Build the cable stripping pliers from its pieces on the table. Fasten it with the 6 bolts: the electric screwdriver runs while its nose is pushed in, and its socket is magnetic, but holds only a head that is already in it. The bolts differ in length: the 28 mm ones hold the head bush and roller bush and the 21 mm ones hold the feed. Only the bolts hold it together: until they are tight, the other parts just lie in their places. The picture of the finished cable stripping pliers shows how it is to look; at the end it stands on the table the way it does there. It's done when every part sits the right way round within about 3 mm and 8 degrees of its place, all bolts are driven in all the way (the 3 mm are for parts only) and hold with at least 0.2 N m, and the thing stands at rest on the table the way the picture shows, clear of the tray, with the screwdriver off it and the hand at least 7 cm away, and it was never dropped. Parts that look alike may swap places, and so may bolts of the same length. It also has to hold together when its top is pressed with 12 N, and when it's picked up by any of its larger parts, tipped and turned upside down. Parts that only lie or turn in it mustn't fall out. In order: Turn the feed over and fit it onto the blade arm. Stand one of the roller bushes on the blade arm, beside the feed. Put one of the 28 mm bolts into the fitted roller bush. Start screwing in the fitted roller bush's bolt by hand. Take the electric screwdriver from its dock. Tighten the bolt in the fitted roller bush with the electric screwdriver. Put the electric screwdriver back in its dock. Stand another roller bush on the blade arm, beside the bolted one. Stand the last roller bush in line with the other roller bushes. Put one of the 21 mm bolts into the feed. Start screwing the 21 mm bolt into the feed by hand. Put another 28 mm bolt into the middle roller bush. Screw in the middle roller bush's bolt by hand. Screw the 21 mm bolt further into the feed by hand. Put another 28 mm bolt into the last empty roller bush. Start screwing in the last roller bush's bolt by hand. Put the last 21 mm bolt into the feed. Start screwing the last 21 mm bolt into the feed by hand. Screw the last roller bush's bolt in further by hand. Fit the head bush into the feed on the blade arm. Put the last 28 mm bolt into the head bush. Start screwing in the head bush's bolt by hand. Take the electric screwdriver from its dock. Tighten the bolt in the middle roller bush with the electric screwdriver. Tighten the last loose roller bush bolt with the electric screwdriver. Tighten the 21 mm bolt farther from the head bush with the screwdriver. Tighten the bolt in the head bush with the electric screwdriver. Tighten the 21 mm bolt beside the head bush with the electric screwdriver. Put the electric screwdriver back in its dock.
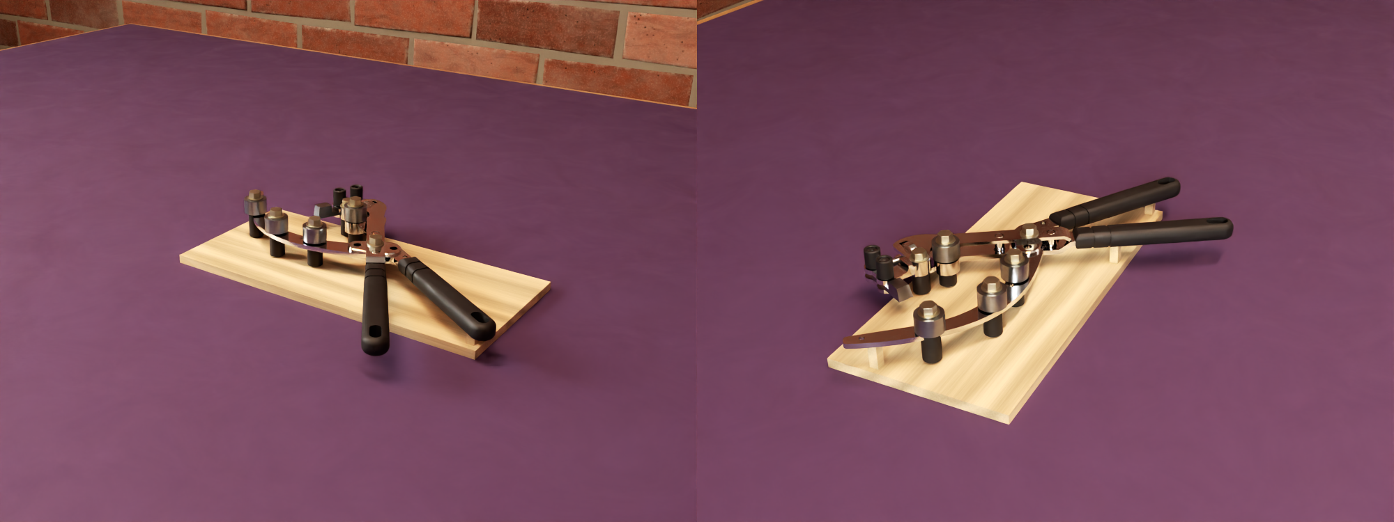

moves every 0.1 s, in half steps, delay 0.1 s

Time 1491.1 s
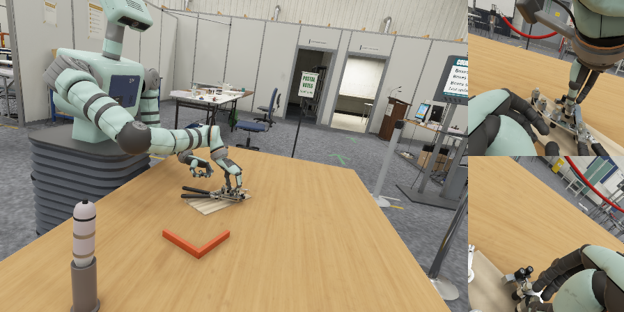C518 R512603466510599503579494440011t512528604i520551605m505552605e438555424 L485603480527550417405500469004t515473590i515448591m505464562e412601569

R499498499493428499500
R499496499491412497500t500499500e475466441
R497496500491406497500
R497496500491406497500
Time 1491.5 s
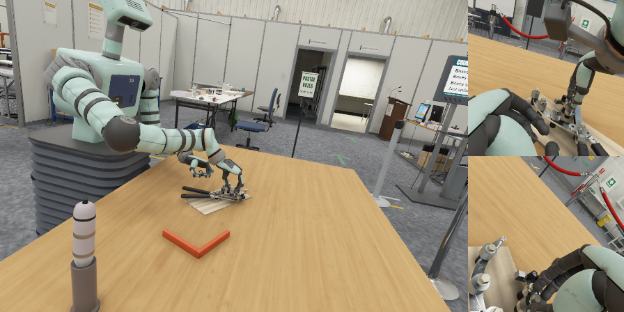C518 R513603465509600502599491488012t512527604i520552605m505552605e435551416 L485602480527550417405500469004t515473590i515448591m505464562e412601569

R497498500491406497500
R499496499492408500500e514434488
R501494499493416499500
R504492498494424497500
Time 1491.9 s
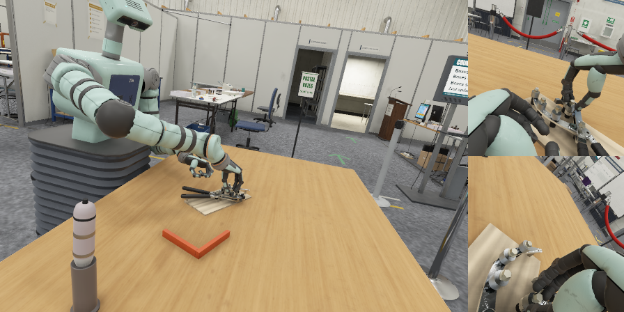C518 R513603466509600500578492562013t512526604i520552605m505552605e435538410 L485603480527550417405500469004t515473590i515448591m505464562e412601569

R503492500491420497500
R499494501491412497500
R497496503494422500500
R497496503496440499500
